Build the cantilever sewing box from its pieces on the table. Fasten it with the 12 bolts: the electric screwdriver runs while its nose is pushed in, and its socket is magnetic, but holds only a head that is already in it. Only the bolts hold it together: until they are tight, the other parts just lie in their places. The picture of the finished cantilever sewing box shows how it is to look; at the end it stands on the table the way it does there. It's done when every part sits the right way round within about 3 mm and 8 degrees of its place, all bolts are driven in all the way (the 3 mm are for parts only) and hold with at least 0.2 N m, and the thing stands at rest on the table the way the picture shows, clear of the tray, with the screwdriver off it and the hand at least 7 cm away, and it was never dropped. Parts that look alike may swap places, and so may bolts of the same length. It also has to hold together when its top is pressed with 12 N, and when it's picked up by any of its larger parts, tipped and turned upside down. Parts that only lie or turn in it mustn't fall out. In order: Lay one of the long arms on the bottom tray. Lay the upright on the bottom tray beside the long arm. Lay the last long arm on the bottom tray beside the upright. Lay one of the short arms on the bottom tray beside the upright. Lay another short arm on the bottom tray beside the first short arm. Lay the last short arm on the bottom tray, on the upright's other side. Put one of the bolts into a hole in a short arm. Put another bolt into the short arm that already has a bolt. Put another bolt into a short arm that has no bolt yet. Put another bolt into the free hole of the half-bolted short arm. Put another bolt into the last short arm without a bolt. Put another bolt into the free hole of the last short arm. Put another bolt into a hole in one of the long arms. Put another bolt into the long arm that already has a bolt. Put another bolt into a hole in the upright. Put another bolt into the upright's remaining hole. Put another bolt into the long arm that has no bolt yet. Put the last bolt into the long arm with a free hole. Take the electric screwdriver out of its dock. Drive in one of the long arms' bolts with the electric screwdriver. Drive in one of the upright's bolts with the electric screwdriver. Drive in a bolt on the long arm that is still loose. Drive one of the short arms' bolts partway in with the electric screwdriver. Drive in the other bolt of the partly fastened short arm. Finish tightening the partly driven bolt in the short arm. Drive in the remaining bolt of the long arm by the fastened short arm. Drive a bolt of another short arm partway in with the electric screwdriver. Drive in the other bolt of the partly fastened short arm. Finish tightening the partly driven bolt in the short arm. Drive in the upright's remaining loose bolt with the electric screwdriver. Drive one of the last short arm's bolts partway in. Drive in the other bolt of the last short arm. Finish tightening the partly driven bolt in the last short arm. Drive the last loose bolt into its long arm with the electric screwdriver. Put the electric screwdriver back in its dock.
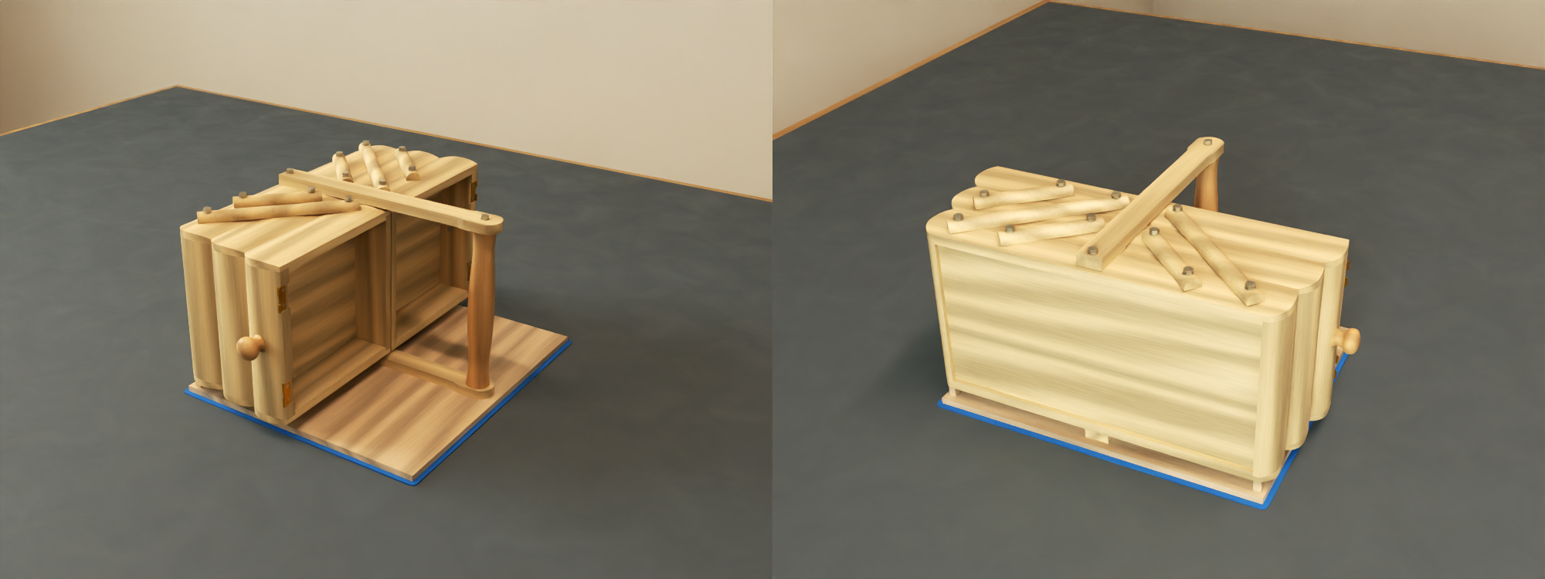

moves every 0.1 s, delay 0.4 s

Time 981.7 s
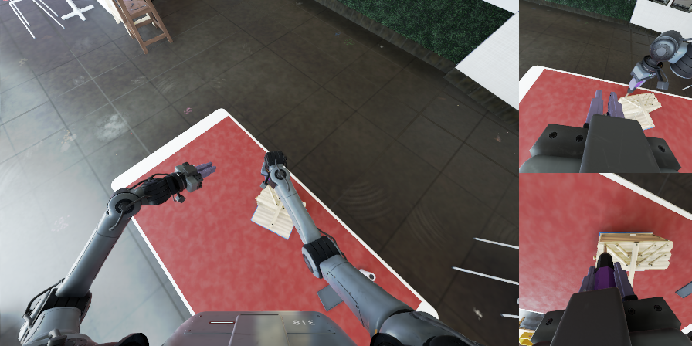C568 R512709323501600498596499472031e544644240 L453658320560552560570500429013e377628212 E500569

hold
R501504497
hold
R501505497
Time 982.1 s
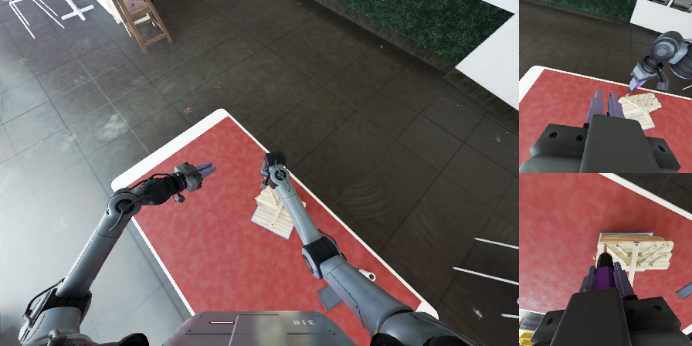C568 R512709323501600499596499472031e544644240 L453658320560552560570500429013e377628212 E500569

hold
hold
hold
R501505498
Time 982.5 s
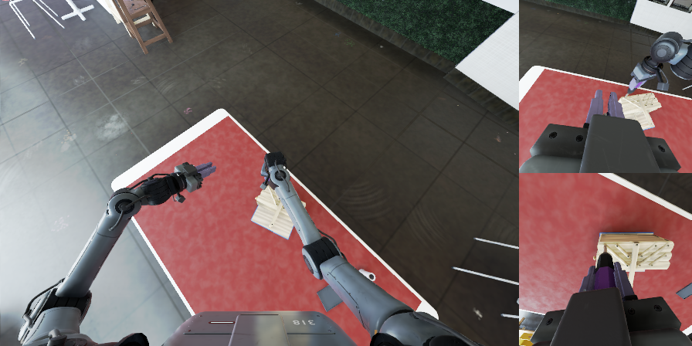C568 R512709322501600499596499472031e545644239 L453658320560552560570500429013e377628212 E500569

hold
R501505497
hold
hold
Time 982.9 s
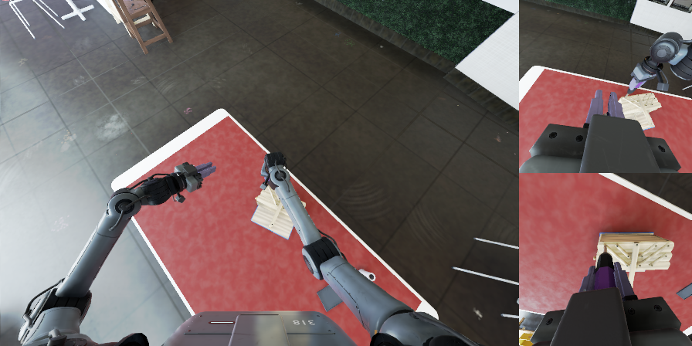C568 R512709322501600499596499472031e545644239 L453658320560552560570500429013e377628212 E500569

hold
R501505498
hold
R501505497
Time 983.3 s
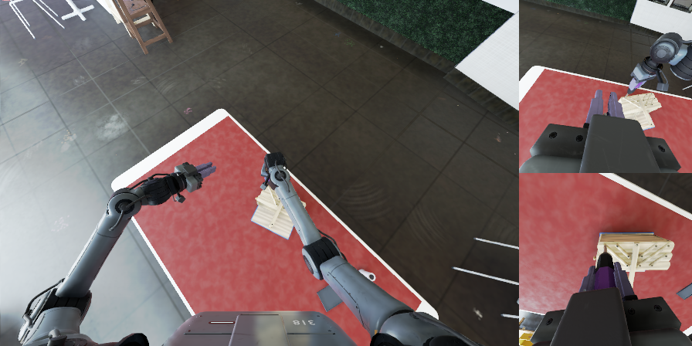C568 R512710322501600499596499472031e545644239 L453658320560552560570500429013e377628212 E500569

hold
hold
R501505498
hold
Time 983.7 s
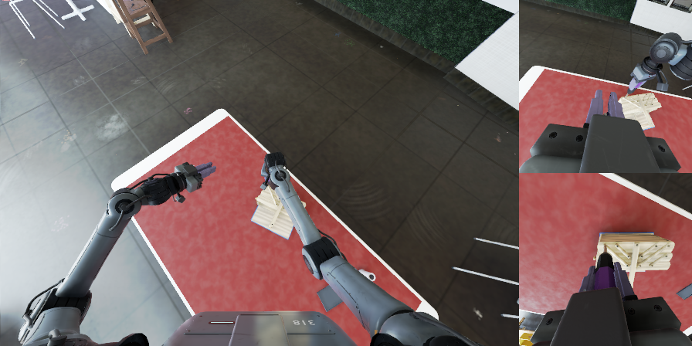C568 R512710322501600499596499472031e544644239 L453658320560552560570500429013e377628212 E500569

hold
R501505497
hold
hold
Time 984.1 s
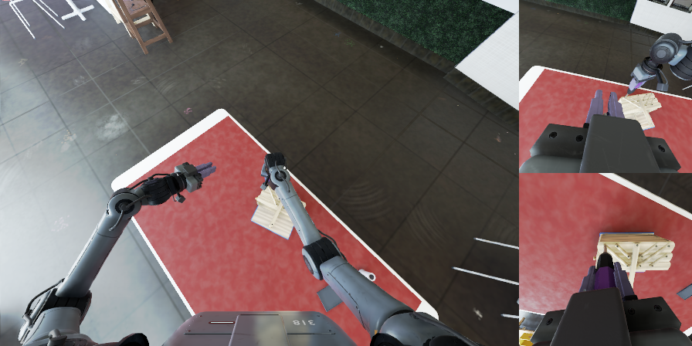C568 R512710322501600499596499472031e545644239 L453658320560552560570500429013e377628212 E500569

hold
hold
R501505497
hold
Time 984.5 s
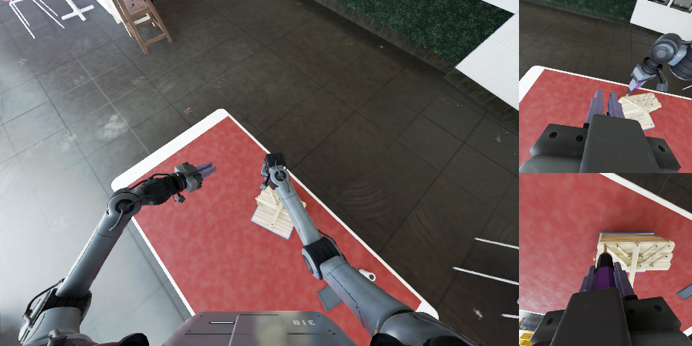C568 R512710322501600499596499472031e544644239 L453658320560552560570500429013e377628212 E500569

hold
R501505498
hold
hold
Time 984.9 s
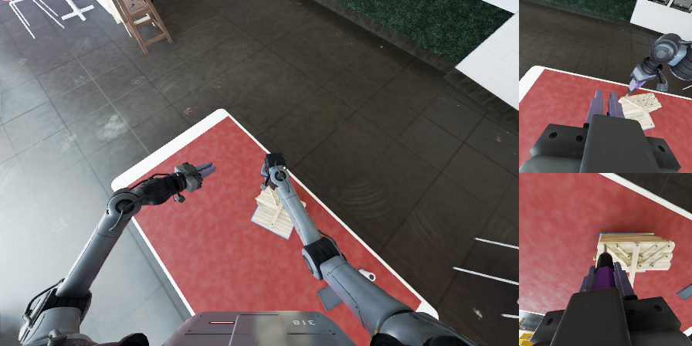C568 R512710322501600499596499472031e545644239 L453658320560552560570500429013e377628212 E500569

hold
hold
hold
hold
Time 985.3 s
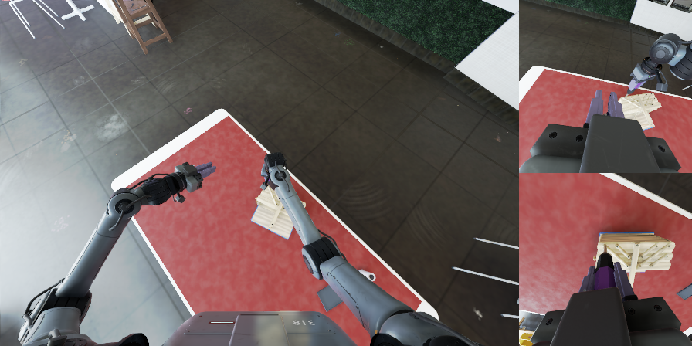C568 R512710322501600499596499472031e544644239 L453658320560552560570500429013e377628212 E500569

hold
R501505497
hold
R501505497
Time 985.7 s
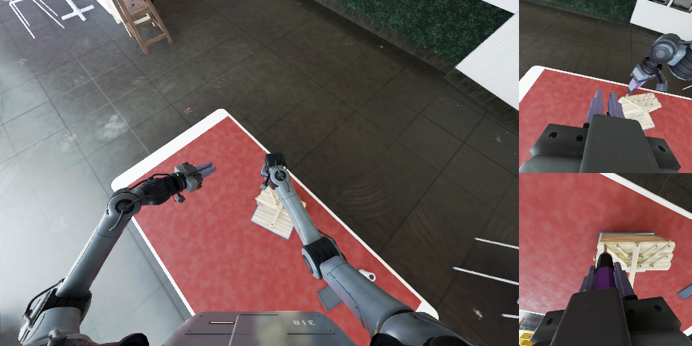C568 R512710322501600499596499472031e544644239 L453658320560552560570500429013e377628212 E500569

hold
R501505497
hold
hold
